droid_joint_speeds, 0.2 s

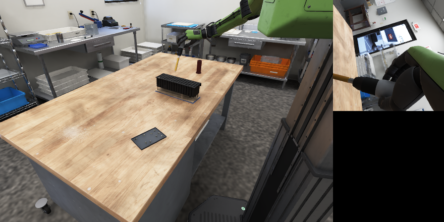R joints -17 67 40 55 27, 388 -693 327, 68 -32 -66, 70 56 44, 28, tips 14 24 124, 23 68 125, 6 67 125, -10 43 56. Torso joints 903. Base. Camera 276 517 606, 15 -83 -54, -99 -17 0

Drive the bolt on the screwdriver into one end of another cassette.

[-0.12, -0.03, 0.24, -0.33, -0.81, 0.86, 0.000, 0.000, 0.000, 0.000, 0.000, 0.000, 0.000, 0.000, 0.000, 0.000, 0.000, 0.000, 0.000, 0.000, 0.000, 0.00]
